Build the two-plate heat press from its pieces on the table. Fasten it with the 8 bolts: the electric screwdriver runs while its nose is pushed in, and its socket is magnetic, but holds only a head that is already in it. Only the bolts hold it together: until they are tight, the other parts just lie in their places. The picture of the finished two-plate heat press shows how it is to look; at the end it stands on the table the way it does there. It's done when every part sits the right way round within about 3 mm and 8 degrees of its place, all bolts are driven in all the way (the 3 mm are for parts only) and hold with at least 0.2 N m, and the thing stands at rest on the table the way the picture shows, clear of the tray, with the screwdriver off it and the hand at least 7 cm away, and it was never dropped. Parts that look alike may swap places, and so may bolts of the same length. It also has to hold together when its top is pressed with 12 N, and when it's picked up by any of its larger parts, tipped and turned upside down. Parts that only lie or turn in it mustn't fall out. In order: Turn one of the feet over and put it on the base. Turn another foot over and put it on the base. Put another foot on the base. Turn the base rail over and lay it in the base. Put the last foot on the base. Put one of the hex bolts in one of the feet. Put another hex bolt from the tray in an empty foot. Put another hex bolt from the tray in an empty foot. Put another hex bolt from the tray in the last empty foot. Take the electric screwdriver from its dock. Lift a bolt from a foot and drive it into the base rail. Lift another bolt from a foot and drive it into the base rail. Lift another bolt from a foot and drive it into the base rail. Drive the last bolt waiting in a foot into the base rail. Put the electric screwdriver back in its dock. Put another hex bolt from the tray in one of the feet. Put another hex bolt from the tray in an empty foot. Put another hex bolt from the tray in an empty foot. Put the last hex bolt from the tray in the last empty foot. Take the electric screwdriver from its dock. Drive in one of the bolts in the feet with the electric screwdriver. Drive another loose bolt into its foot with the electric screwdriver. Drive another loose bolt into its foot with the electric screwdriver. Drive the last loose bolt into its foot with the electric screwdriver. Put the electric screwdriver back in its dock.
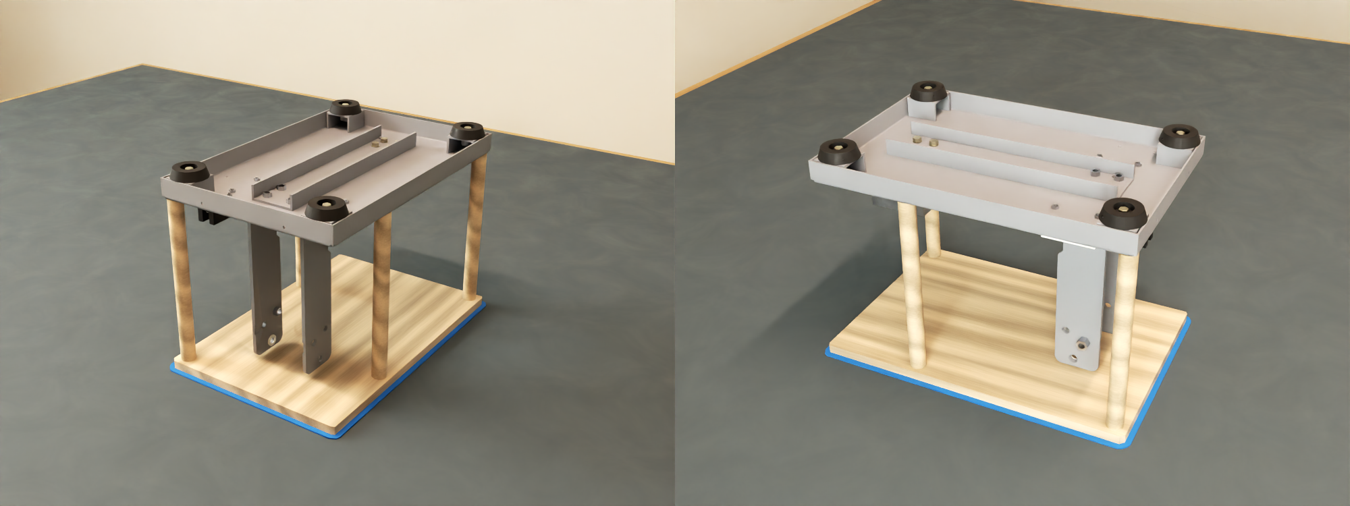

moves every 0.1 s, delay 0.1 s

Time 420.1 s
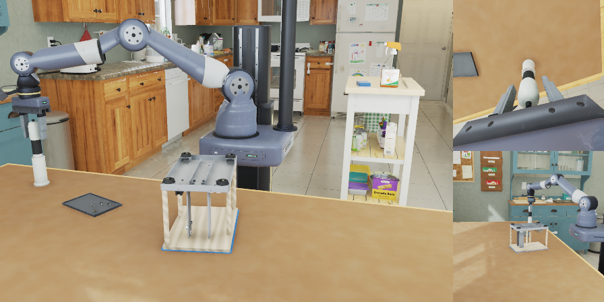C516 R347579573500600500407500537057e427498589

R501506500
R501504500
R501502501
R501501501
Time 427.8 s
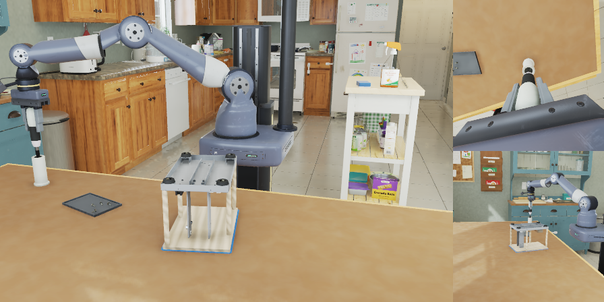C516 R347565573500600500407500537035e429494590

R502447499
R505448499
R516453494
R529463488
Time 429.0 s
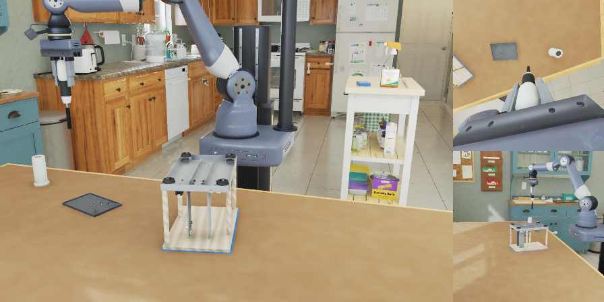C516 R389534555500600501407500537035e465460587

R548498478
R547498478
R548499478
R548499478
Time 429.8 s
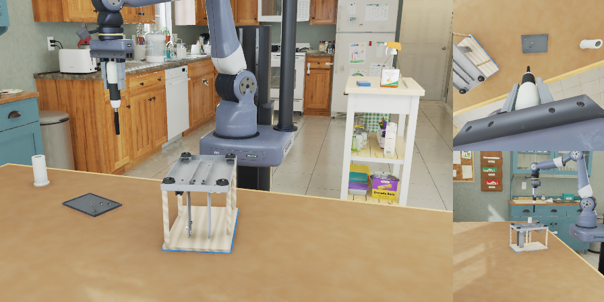C516 R430533535500600501407499537035e490450590

R547499480
R546499479
R547499479
R546499480
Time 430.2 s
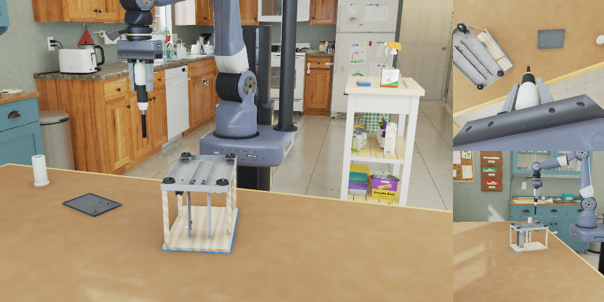C516 R448533527499600501407499537035e498449592

R543499481
R537499483
R528500487
R520501491
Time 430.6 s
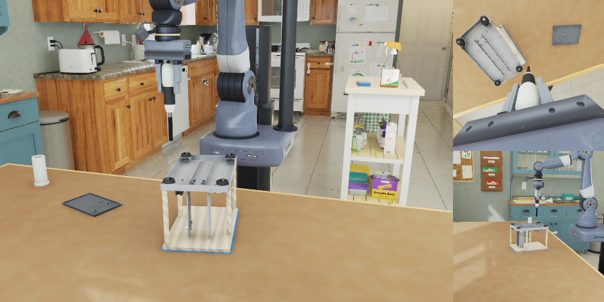C516 R466534519499600501407499537035e501449592

R511500495
R505500497
R502499499
hold
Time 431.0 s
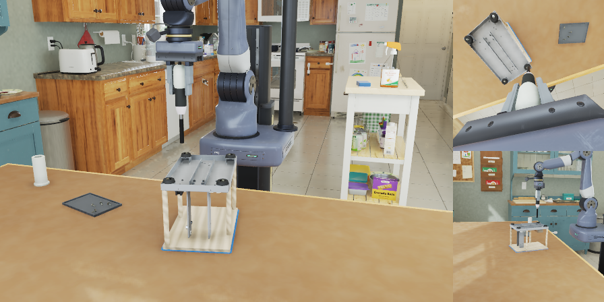C516 R470534517500600501407500537035e501449591

hold
hold
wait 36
R499501501500500498500
R497506503499500492500
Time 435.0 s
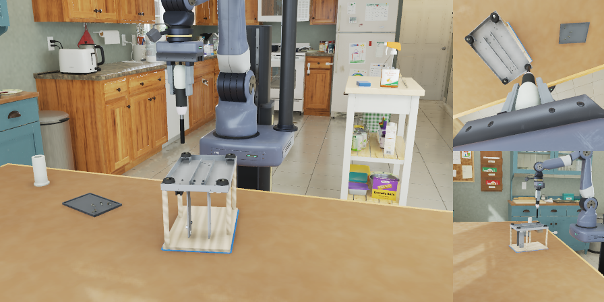C516 R470535517501600501407501537035e501449591

R496512505499500489500
R496514505500500490500
R498512502500500494500
R499507501500500497500
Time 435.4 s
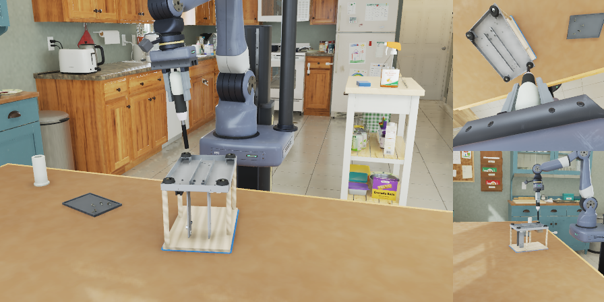C516 R469540519514599500408513537035e498450587

R500503501
R500501501
R500501501
R499500501
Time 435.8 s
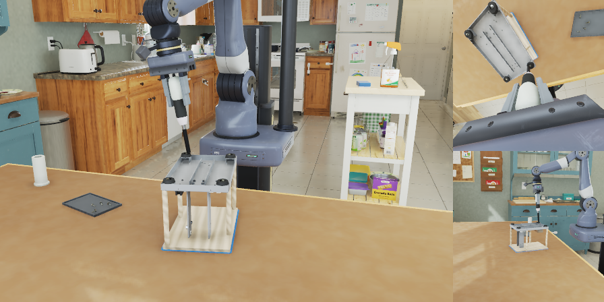C516 R469542519516599500408515537035e497450587

R498500501
R497500501
R496500501
R496500501
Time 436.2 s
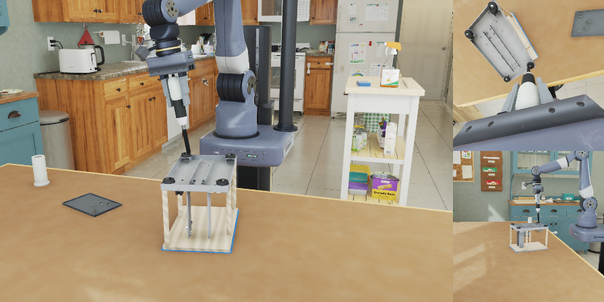C516 R468542519517599500408516537035e497450587

R496501501500497501500
R495502501498489500500
R495502501496478499500
R495501501494464499500
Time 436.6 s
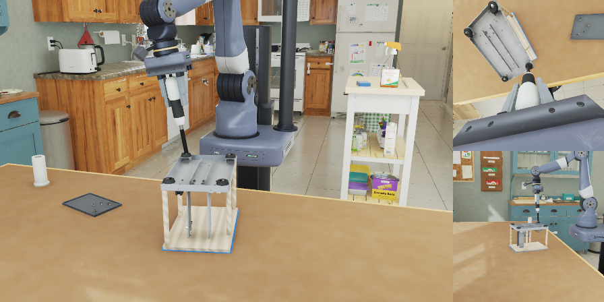C516 R467542519517598500405517526035e496450586

R496501501492454500500
R498501501491450501500
R501500501491449503500
R503500501492450505500
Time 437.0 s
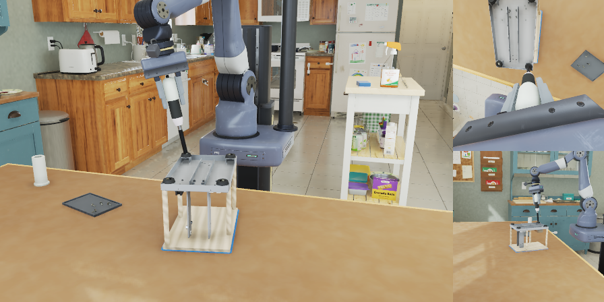C516 R466542519519598500411518459035e495451585

R505500501492449507500
R508500501494449508500
R510500500496449510500
R511500500497448510500
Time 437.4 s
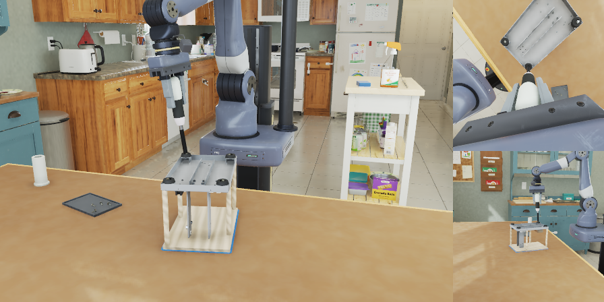C516 R469542519510599500464504407035e499450588

R509501500498450509500
R505501501499451505500
R501501501500458502500
R499501500500477501500
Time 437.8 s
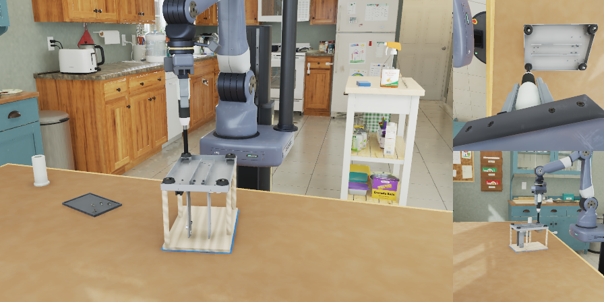C516 R472542519501600501535500406035e501449590

R499501500500492501500
hold
hold
hold
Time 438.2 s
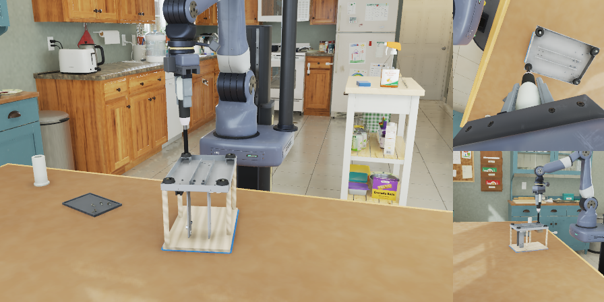C516 R472542519501600501548500412035e501449590

hold
hold
R501501502499502502500
R505501505496506505500
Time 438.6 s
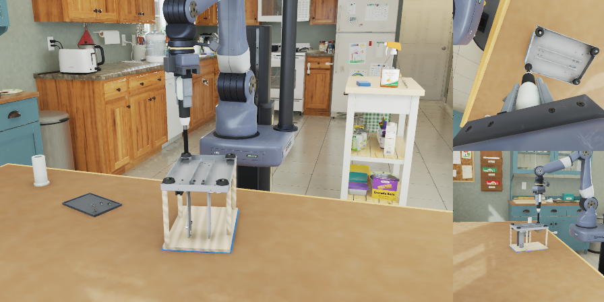C516 R472542519500600500547500412035e501449590

R509501508493513508500
R509501509492524508500
R507502507493534504500
R503502504494542499500
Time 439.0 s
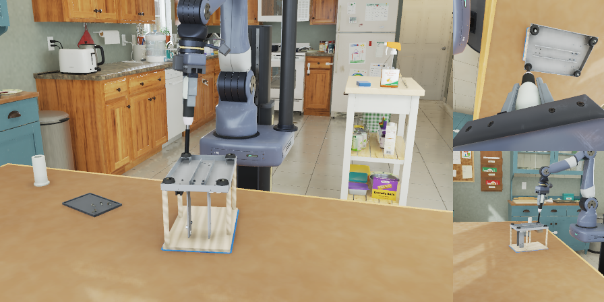C516 R475542521489599491523494403035e505448600

R501501502494547496500
R501500501494551495500
R499500500497538495500
R495499497503502495500
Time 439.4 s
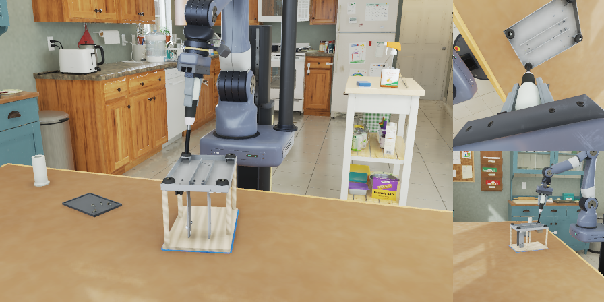C516 R476542522487599491455486412035e506448600

R491499494508467495500
R490499492509453494500
R491500493508452494500
R495500496504451497500
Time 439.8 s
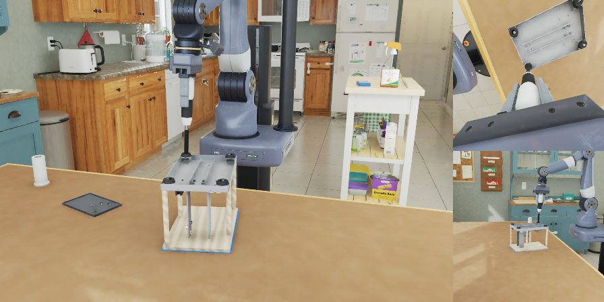C516 R472542519498600499498499400035e501449591

R498500499501455499500
R500500501500474500500
R500500501500492500500
hold
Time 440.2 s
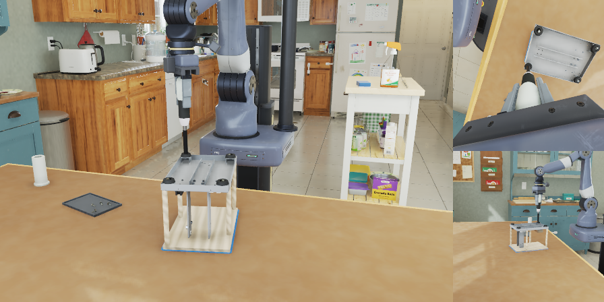C516 R472542518500600501547501412035e501449590

hold
hold
hold
hold
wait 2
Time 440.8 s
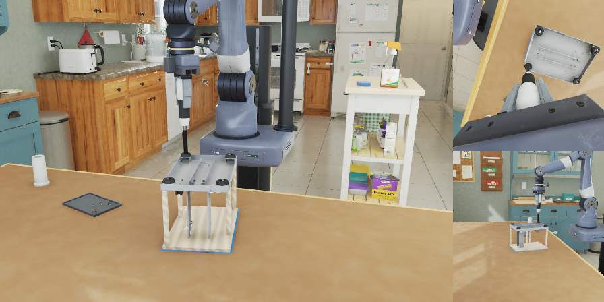C516 R472542518500600500547500412035e501449590

hold
hold
hold
hold
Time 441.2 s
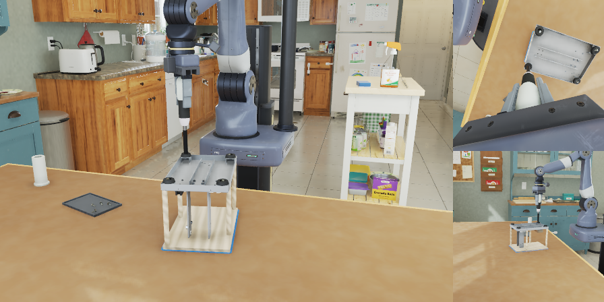C516 R472542518500600500547500412035e501449590

hold
hold
hold
hold
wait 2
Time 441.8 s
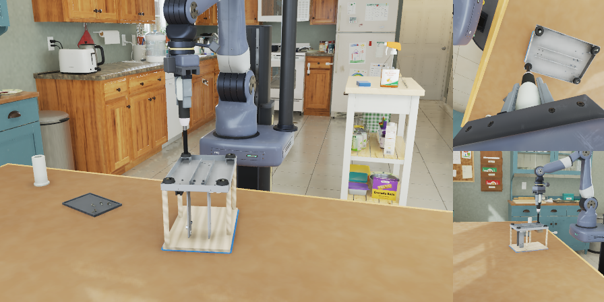C516 R472542518500600500547500412035e501449590

hold
hold
hold
hold
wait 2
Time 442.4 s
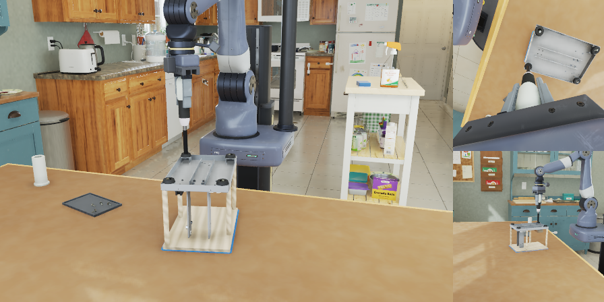C516 R472542518500600500547500412035e501449590

hold
hold
hold
hold
hold
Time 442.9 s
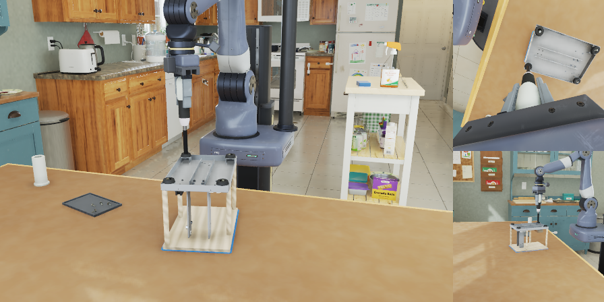C516 R472542518500600500547500412035e501449590

hold
hold
hold
hold
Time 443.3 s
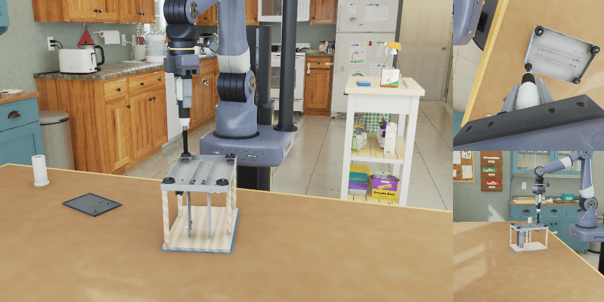C516 R472542518500600500547500412035e501449590

hold
hold
hold
hold
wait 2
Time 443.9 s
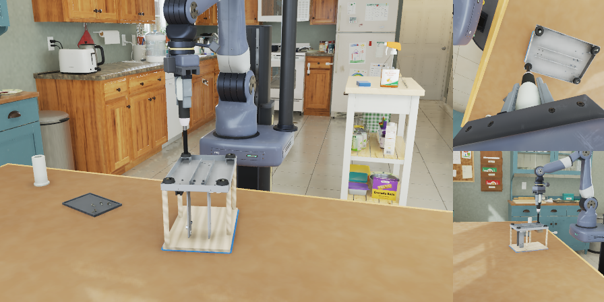C516 R472542518500600500547500412035e501449590

hold
hold
hold
hold
R500498501
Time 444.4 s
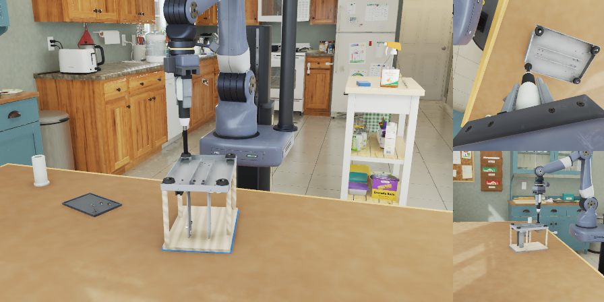C516 R472542518500600500547500412035e501449590

hold
R500497501
R500496500
R500496500
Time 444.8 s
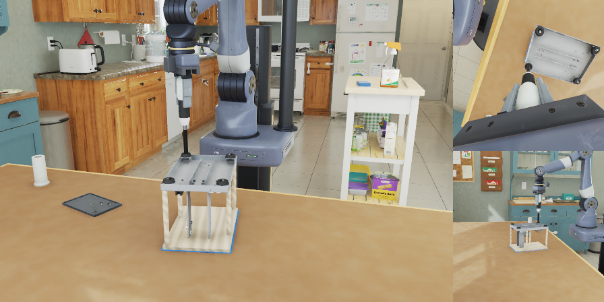C516 R472541519500600501547501412035e501449590

R500496500
hold
R499497501
R499496501
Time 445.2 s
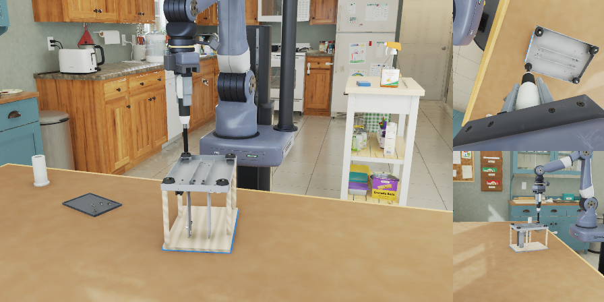C516 R472541518500600501547501412035e501449590

R500491501500503500500
R502485500500508500500
R505485498500517500500
R510491495500526500500
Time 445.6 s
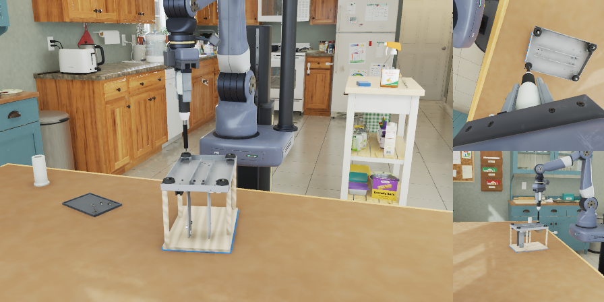C516 R473536518500600501534501406035e502449592

R513497494500531500500
R513501494500532500500
R512502494500532500500
R513502494500532500500
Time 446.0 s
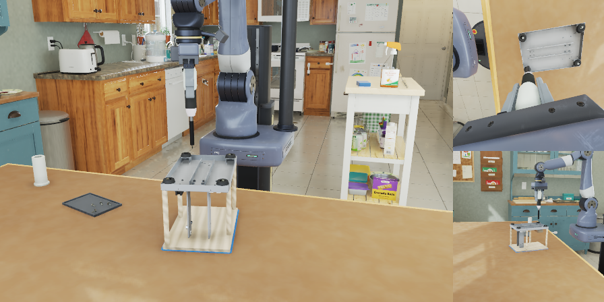C516 R478536515500600501487501401035e503449591

R513502495500532500500
R513503495500532500500
R510505495500528500500
R507508496500523500500
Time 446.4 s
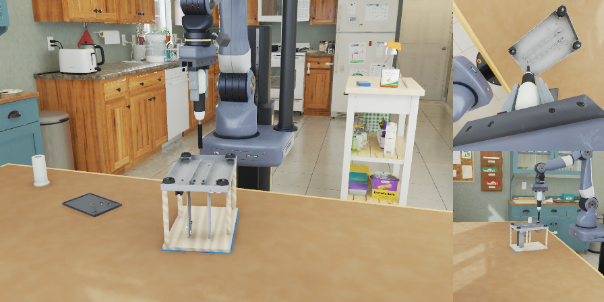C516 R483537513499600501448501414035e503449589

R504507498500515500500
hold
hold
hold
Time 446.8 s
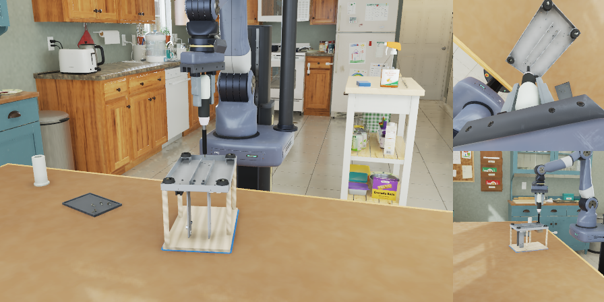C516 R485540512500600501434501425035e503449587

hold
R500499501500501500500
hold
hold
hold
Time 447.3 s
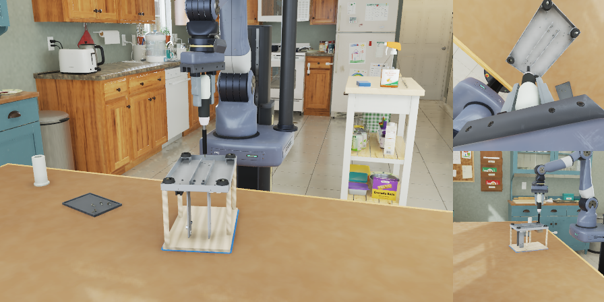C516 R485540512499600501433501426035e503449587

hold
hold
hold
hold
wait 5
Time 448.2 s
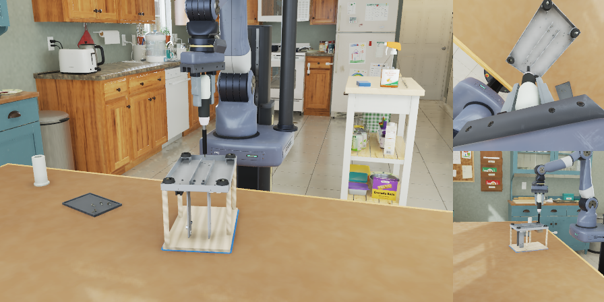C516 R485540512500600501433501426035e503449587

hold
hold
hold
hold
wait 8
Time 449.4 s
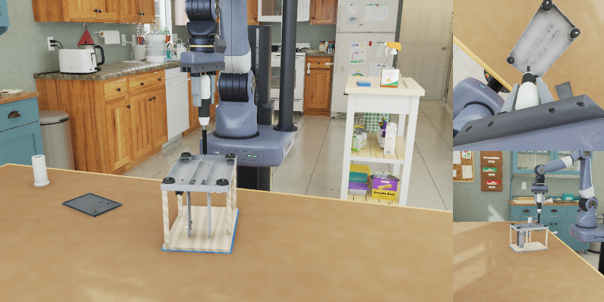C516 R485540512499600501433501426035e503449587

hold
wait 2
R499501501
R499506502
R499510502
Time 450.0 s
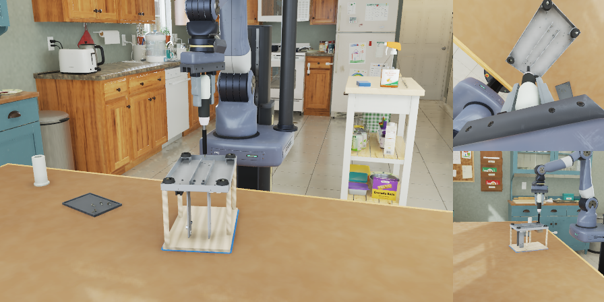C516 R485541512500600501433501426035e503449587

R499508502
R499504502
R500501501
R500501500
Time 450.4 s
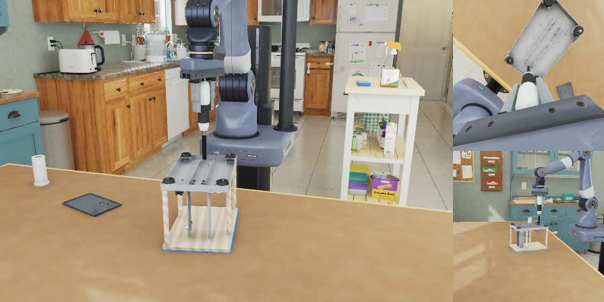C516 R485544512500600501433501426035e503450586

R500501500
R499501501
R499501501
hold
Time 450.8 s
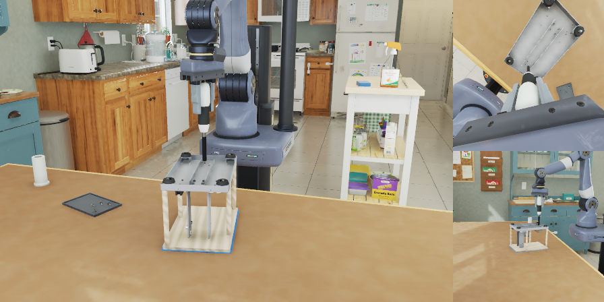C516 R484545512500600501433501426035e503450586

hold
hold
R500499501
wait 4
R500499500
R500500500
R500501500
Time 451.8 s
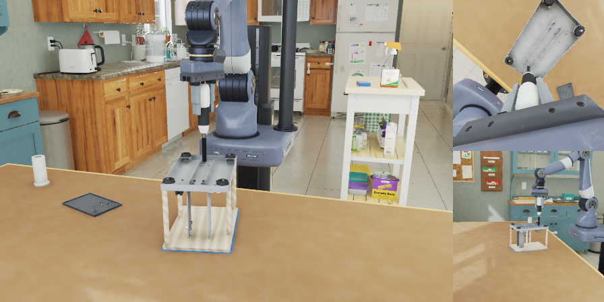C516 R485546512500600501433501426035e502450586

R500502501
R500503501
R500504501
R500504500
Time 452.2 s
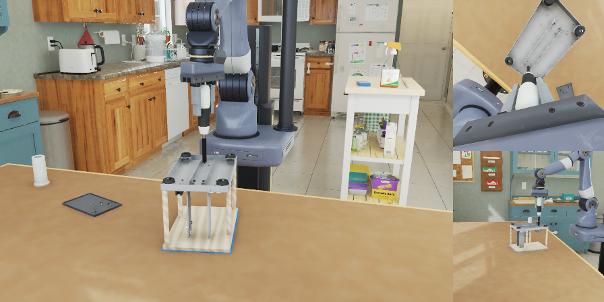C516 R485546512499600501433500426035e502450585

R500505500
R500505501
hold
hold
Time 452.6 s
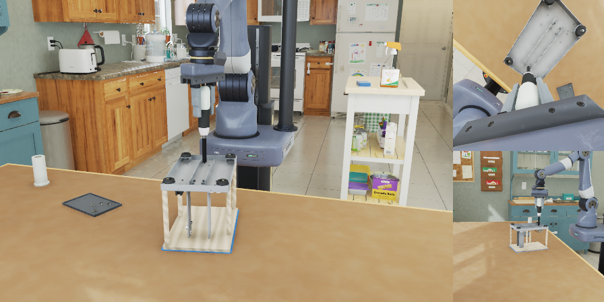C516 R485547512499600501433500426035e502450585

R499504500
hold
hold
R500504501499500500500
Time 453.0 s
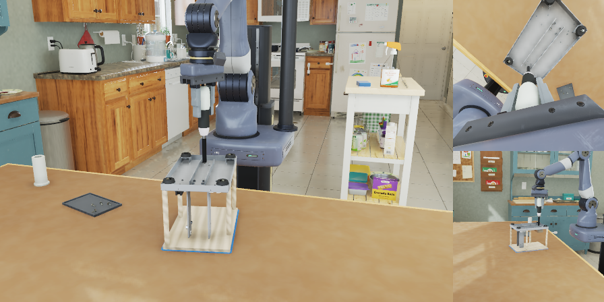C516 R485547512500600502433501426035e502450585

hold
hold
hold
R500504500
